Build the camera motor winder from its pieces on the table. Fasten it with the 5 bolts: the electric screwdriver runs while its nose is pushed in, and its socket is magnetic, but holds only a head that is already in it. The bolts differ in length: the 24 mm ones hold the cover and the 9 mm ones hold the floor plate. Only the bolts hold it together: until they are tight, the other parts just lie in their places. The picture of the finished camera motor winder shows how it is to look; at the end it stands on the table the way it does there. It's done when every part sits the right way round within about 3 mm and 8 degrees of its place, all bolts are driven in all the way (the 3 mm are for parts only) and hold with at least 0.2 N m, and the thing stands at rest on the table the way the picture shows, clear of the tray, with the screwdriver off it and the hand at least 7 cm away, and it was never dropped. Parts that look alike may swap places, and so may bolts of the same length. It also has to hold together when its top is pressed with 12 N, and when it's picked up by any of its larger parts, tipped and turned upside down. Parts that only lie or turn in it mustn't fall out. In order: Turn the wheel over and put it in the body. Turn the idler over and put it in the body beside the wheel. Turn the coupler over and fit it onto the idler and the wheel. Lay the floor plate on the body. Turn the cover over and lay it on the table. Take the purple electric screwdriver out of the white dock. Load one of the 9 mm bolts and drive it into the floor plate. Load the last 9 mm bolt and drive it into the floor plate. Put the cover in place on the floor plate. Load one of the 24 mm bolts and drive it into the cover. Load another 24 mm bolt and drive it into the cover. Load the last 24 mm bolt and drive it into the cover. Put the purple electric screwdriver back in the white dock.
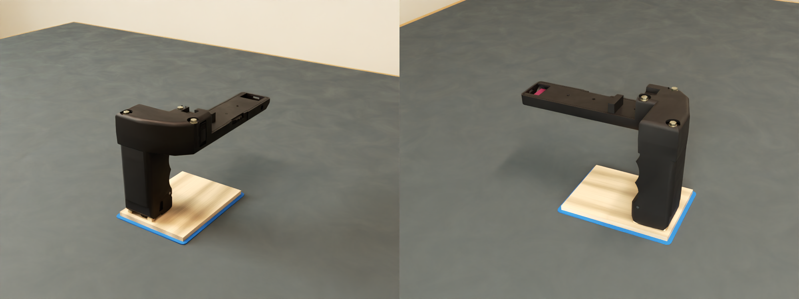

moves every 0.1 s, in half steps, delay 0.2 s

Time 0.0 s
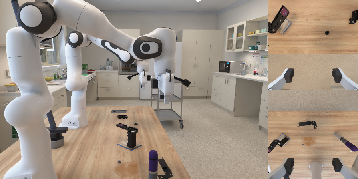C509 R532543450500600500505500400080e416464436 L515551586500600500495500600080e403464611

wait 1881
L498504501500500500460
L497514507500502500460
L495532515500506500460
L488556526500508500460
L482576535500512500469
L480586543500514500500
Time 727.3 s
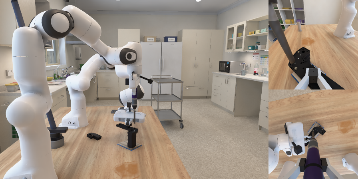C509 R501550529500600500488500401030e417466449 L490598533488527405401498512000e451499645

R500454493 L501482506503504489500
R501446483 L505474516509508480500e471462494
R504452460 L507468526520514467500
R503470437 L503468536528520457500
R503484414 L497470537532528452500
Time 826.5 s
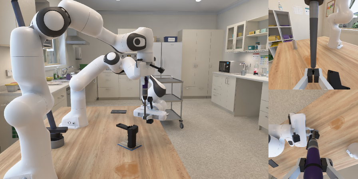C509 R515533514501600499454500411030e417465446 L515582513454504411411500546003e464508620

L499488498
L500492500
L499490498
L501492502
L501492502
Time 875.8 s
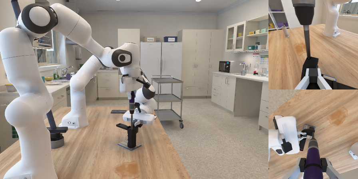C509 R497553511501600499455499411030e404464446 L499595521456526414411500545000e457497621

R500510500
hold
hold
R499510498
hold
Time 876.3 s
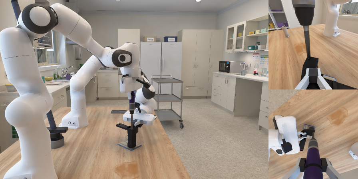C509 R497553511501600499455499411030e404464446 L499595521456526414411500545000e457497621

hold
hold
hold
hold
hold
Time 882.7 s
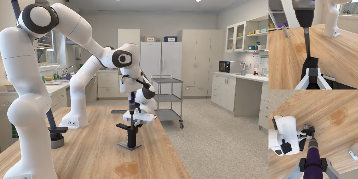C509 R497553511501600499455499411030e405464445 L499595521456526414411500545000e457497621

R500472500
R500466500
R502468499
R502474499
R502484499
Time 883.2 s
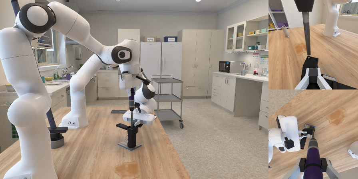C509 R497548511501600499455500411030e403463444 L499595521456526414411500545000e457497621

hold
R500498500
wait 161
L500500500
L500494500
L501484506503500501500
L506472513506498501500
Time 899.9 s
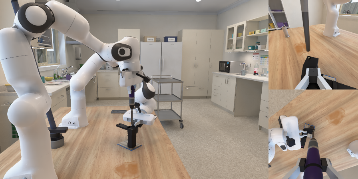C509 R497545511501600499455500411030e402463444 L499595521456526414411500545000e457497621

L514464527511498503500
L522460540517496504500
R500492500500498500500 L517466558522496505500
R500482500500494500500 L502476569525494506508
R505470511500488500500 L488490583525494506500
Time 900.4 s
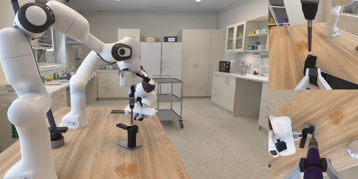C509 R497545511501600499455500411030e402463444 L502587528458533416410493543000e452490621

R508462528500482500500 L476506595525494506500
R516464553500476500500 L469516599524494504500
R524470574500474500500 L467518600525492503500
R527480586498474501500 L467518600526492505500
R527482589500476500500 L466518601525492506500
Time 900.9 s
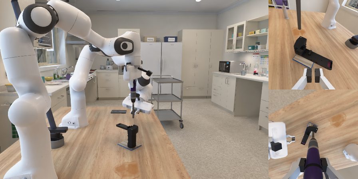C509 R499537519501600499469500405030e405464445 L497587551461550422408480533006e438478621

R523486575502480499500 L465518599524492504500
R516488553502486499500 L466518601525490503500
R511492529502492499500 L468518602525490503500
L470516603525490503500
L470516603525490503500
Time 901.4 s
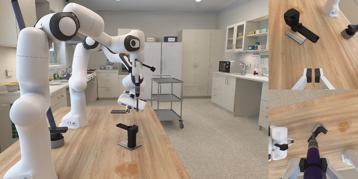C509 R505533537501600499487499401030e422467451 L488591578466565432406470518006e425470620

L470516603524488501500
L468516602524488501500
R500498500 L469514599524488501500
L469516599524488501500
L468516602524486501500
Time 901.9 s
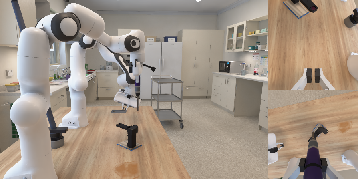C509 R505533538501600499488499401030e423468452 L480595605472578444406466501006e416467619

L467516603523486500500
L466514601523486500500
L466516601523486500500
L466516601522484498500
L466516601522484498500
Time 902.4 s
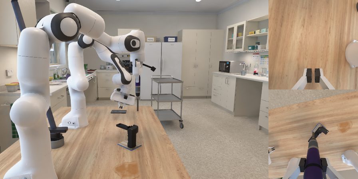C509 R505533538501600499488499401030e423468452 L471599632479588457407468481006e410465621

L468514602524484497500
L470516600524484497500
L471516602521484496500
L470516603521484496500
L468516604522484494500
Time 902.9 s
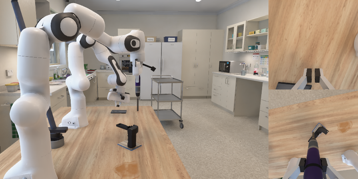C509 R505533538501600499488499401030e423468452 L462603659486595472411476461006e407465625

L467518603522484494500
L467518603520482495500
L468518604520482495500
L470518603519484493500e504516549
L475524588517486494500
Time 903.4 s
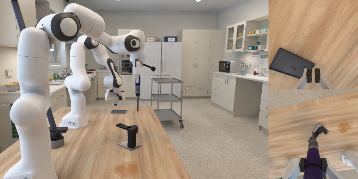C509 R505533538501600499488499401030e423468452 L454607686494599488418488444006e409467634

L480532566515488493500
L487544541510492496500
L493552519
L499548506
L500536500
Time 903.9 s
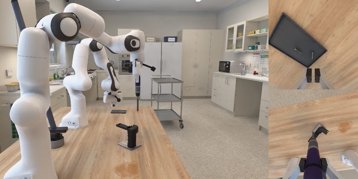C509 R505533538501600499488499401030e423468452 L448615704499600499424499435006e412472646

L500520500502500499500
L500508500
L500502500
hold
hold
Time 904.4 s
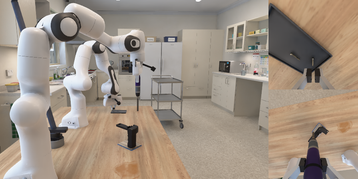C509 R505533538501600499488499401030e423468452 L448621704500600500424500435006e416477653

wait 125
L500502500
L500506500500502500500
L503514501
L503520501500502500500
L502520499500502500500
L500516500
L500512500
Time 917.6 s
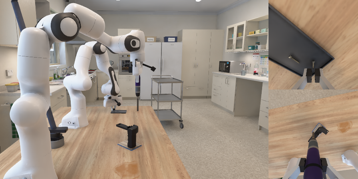C509 R505533538501600499488499401030e423468452 L449624704500600500423499436006e417478655

L499510498
hold
hold
L500500500500500500497
hold
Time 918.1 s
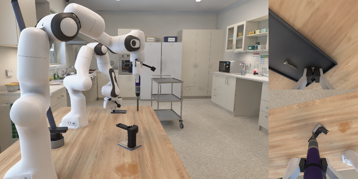C509 R505533538501600499488499401030e423468452 L449627704500600500423500436006e419480657

hold
hold
hold
L500500500500500500497
hold
hold
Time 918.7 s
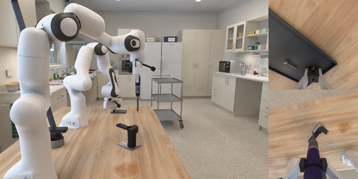C509 R505533538501600499488499401030e423468452 L449627704500600500423500436002e419480657

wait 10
L500496500
L500486500496502500500
L500474500489506502500
L502458499482510502500
L507452484477512500500
L515454460475512501500
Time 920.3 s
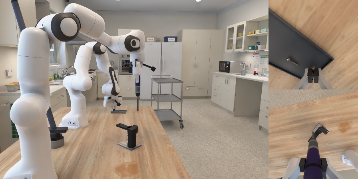C509 R505533538501600499488499401030e423468452 L449624704499600494421496439002e416479655

L523466434473514502500
L531474413472514501500
L537482400471512499500
L539484396471512499500
L538484394471514499500e501492478
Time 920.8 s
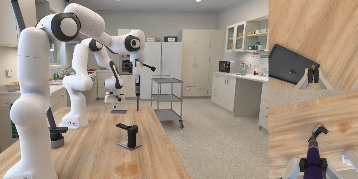C509 R505533538501600499488499401030e423468452 L454614688496596472415483451002e412473647

L537482393473514498500
L537482393472512496500
L538482397472512496500
L536484398472512496500
L536484398471510494500
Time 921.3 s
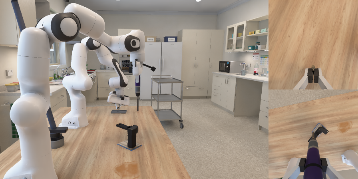C509 R505533538501600499488499401030e423468452 L464609661494587451409474467002e413470640

L538484397471510494500
L541482395471510494500
L544484396471510494500
L541486399471510492500e522512512
L537488400471508492500
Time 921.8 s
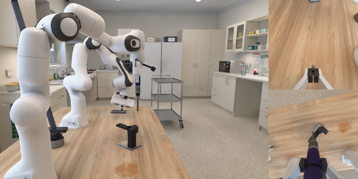C509 R505533538501600499488499401030e423468452 L475605633491572431405472483002e416470637

L536486398471506492500
L537484395471506492500
L537484395471508492500
L538484397471508492500
L539482399471506492500e536530527
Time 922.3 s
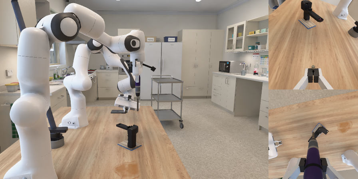C509 R505533538501600499488499401030e423468452 L485601606490554416403477497002e423473639

L539482399470504490500
L538484397470502490500
L539484396470502490500
L539482399471502492500
L540482400473502491500
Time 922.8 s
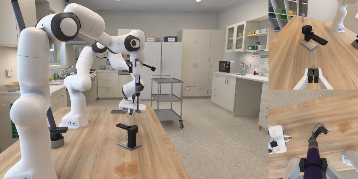C509 R505533538501600499488499401030e423468452 L495596579488532406401486508002e433481645

L541484399472502489500
L537486400473500491500
L527488406479500492500e546552502
L514488416485498495500
L504488427492498498500
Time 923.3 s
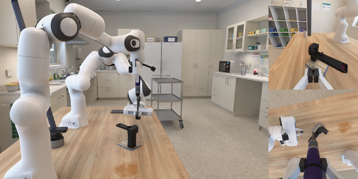C509 R505533538501600499488499401030e423468452 L505591553487509401401498513002e446494647

L498490440
L496494460
L498496478
L499500491
hold
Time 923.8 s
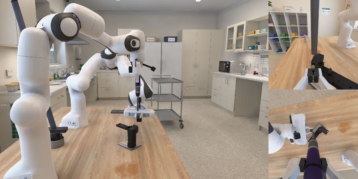C509 R505533538501600499488499401030e423468452 L506588538488504401401500512002e453500644

L500500500
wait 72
L500500500500500500509
L500498500
L498494501
L498486501500500500509
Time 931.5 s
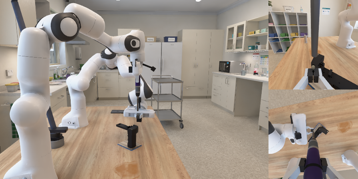C509 R505533538501600499488499401030e423468452 L506588537488504401401500512002e453500644

L500482500
L500480500
L499480498
L497484499
L497486499
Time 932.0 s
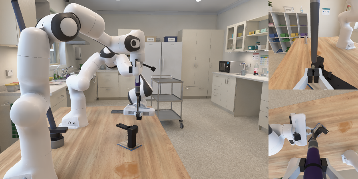C509 R505533538501600499488499401030e423468452 L506585537488504401401500512003e451497643

L498488501
L500490500
L500490500500500500509
L502490499
L502490499
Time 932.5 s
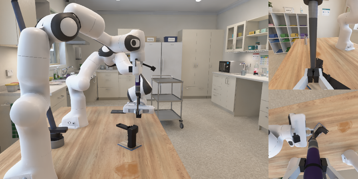C509 R505533538501600499488499401030e423468452 L505582537488504401401500512003e449494643

L500490500
L500492500
L500494500
L502496499
L502496499
